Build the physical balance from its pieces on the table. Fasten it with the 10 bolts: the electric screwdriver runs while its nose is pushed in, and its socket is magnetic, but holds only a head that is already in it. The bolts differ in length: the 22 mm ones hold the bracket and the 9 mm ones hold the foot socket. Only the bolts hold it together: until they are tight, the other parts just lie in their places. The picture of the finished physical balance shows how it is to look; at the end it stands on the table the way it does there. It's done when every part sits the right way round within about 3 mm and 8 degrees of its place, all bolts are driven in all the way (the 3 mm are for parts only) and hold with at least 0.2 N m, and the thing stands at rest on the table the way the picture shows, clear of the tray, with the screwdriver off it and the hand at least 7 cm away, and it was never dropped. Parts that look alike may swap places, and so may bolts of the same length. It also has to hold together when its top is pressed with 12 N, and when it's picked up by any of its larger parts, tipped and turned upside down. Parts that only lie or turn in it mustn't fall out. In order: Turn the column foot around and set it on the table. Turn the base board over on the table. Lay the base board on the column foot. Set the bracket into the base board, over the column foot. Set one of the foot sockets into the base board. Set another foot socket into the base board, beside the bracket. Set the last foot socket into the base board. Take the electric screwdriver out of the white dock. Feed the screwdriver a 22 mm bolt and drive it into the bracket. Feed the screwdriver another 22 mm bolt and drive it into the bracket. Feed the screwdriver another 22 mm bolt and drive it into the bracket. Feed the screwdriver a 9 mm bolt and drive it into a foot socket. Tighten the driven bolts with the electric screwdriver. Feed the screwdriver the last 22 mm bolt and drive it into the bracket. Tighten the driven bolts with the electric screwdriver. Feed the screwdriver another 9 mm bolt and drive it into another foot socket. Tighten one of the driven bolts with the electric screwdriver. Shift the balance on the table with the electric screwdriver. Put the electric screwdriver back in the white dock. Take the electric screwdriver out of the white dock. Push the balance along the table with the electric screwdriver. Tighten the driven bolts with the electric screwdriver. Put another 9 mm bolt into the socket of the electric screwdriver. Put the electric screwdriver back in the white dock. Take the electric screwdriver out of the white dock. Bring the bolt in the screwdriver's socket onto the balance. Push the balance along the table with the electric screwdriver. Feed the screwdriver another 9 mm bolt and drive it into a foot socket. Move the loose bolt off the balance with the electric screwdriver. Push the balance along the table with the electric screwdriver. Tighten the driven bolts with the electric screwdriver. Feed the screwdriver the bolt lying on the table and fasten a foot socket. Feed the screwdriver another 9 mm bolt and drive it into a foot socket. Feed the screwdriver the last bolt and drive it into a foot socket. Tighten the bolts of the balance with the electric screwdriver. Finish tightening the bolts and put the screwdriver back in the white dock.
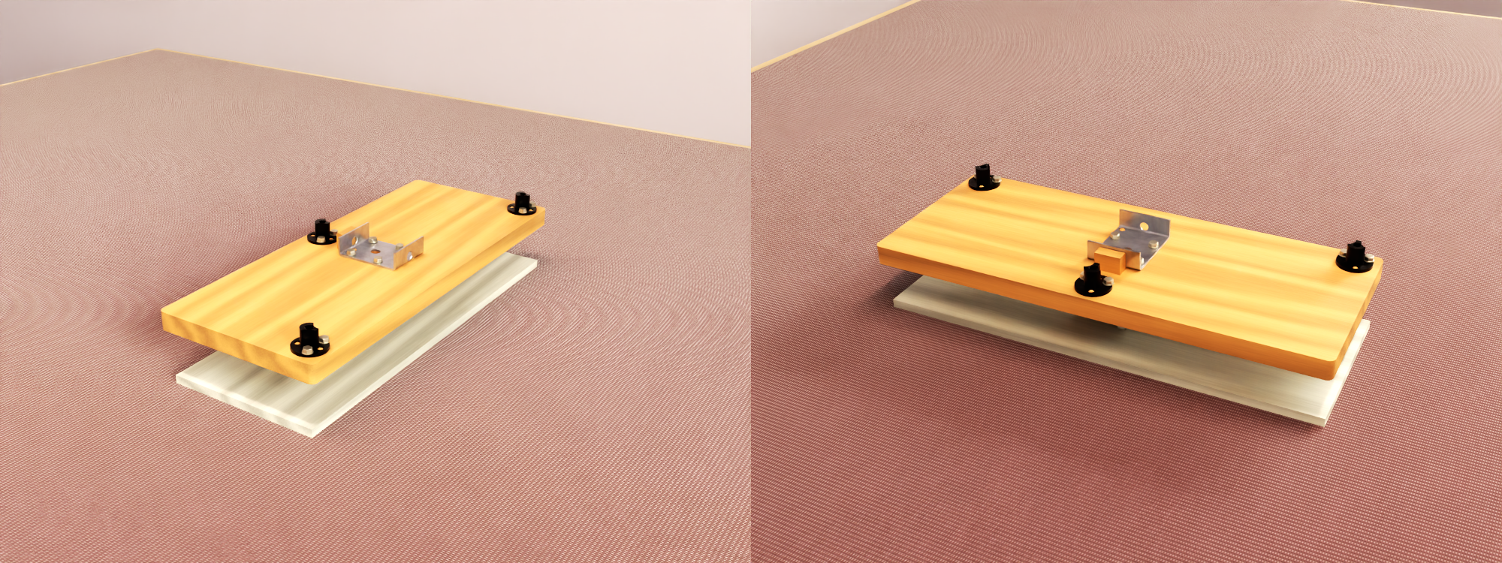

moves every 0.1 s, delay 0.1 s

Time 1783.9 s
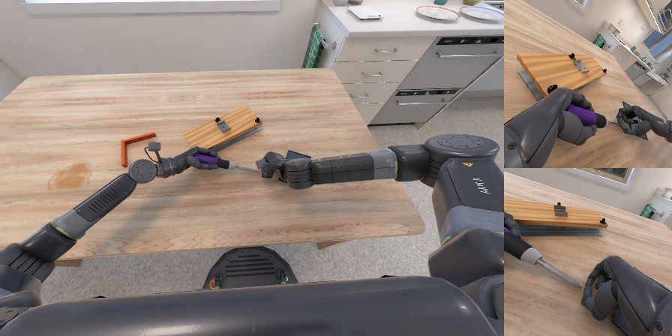C557 R508636336462592503504498600000t517540606i519550607m506544571r490540563l478539558e600567300 L465622337592536488494481402017t515468624i524436625m506436626r490457555l478459550e379594252 E497553

hold
hold
hold
hold
